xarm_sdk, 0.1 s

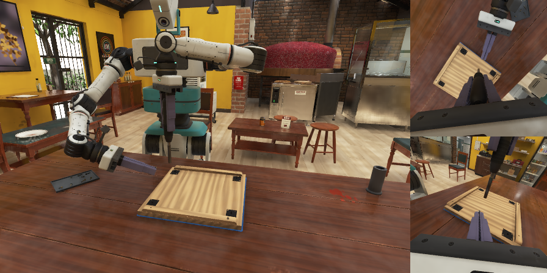R 468 27 74, -24 88 -41, 95 30 8, 2. L 459 91 238, 0 0 -100, -77 -64 0, 30. Base. Camera 1165 294 440, -94 -11 -31, -11 99 1
right.set_servo_cartesian([468.1, 26.9, 73.9, 168.8, -65.4, 117.7])
right.set_gripper_position(11)
left.set_servo_cartesian([459.4, 91.1, 237.9, -180.0, -0.3, -50.2])
left.set_gripper_position(199)
base.move(0.0, 0.0, 0.0)

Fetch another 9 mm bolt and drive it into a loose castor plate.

right.set_servo_cartesian([464.6, 59.6, 76.2, 177.2, -70.0, 108.0])
right.set_gripper_position(2)
left.set_servo_cartesian([459.2, 91.0, 238.9, -179.8, -0.2, -50.2])
left.set_gripper_position(6)
